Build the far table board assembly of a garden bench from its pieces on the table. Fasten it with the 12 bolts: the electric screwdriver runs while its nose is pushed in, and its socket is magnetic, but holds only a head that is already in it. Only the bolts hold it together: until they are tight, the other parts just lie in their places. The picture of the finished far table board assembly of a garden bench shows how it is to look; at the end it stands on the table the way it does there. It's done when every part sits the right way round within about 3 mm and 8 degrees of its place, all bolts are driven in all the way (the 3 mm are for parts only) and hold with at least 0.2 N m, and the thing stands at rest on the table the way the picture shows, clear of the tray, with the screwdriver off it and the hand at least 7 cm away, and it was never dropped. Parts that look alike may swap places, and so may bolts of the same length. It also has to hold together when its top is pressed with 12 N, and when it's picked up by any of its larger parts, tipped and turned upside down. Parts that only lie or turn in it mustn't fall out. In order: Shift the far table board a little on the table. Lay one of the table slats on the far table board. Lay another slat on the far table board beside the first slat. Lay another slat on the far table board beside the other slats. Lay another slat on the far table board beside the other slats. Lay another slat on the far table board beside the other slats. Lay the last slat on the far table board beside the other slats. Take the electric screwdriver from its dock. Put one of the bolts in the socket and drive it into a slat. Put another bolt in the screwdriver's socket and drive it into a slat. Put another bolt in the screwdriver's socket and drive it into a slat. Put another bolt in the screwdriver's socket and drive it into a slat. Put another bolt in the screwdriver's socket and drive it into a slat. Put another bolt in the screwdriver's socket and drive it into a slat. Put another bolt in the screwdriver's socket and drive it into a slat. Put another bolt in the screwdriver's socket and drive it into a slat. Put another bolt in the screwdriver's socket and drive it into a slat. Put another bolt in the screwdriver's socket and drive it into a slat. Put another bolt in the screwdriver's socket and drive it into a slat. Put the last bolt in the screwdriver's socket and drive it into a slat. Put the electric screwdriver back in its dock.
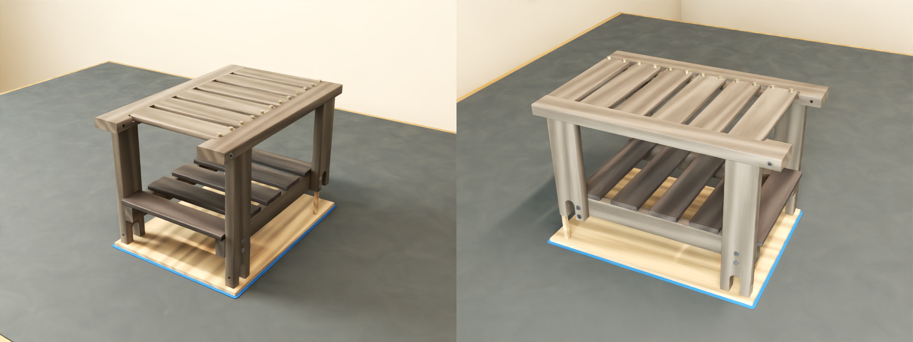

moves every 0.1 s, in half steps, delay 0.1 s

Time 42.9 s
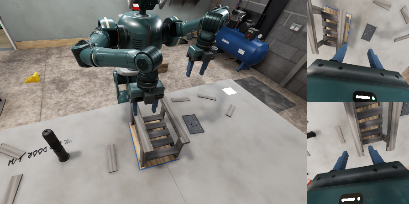C543 R502603344499600499595502530061e443569386 L556587390502600501594498533062e591540459

L428552466500506500500
L429550468498504499500
L441540474497502501500
R500500500 L454530480
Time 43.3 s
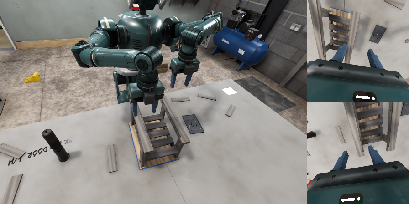C543 R502603344498600499595502530061e443569386 L540598383502600500595498530062e581545449

L473518488
L489508495
hold
L500500500
